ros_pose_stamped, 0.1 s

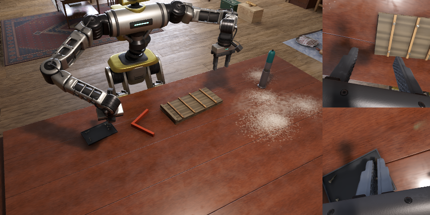R 333 -274 60, -56 1 -83, 8 100 -5, 6. L 360 320 199, 0 0 -100, 0 -100 0, 60. Base. Camera 1241 -427 880, -69 32 -65, 43 90 -1
right_pose: {position: {x: 0.3332, y: -0.2737, z: 0.0595}, orientation: {x: -0.047, y: -0.956, z: 0.010, w: 0.290}}
right_gripper: {position: 0.0061}
left_pose: {position: {x: 0.3596, y: 0.3198, z: 0.1992}, orientation: {x: -1.000, y: 0.000, z: 0.000, w: 0.002}}
left_gripper: {position: 0.0601}
base: {forward: 0.0000, left: 0.0000, turn_left: 0.000}

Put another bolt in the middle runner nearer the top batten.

right_pose: {position: {x: 0.3405, y: -0.2426, z: 0.0699}, orientation: {x: -0.226, y: -0.933, z: 0.023, w: 0.280}}
right_gripper: {position: 0.0000}
left_pose: {position: {x: 0.3595, y: 0.3198, z: 0.1988}, orientation: {x: -1.000, y: 0.000, z: 0.000, w: 0.001}}
base: {forward: -0.0002, left: 0.0000, turn_left: 0.000}
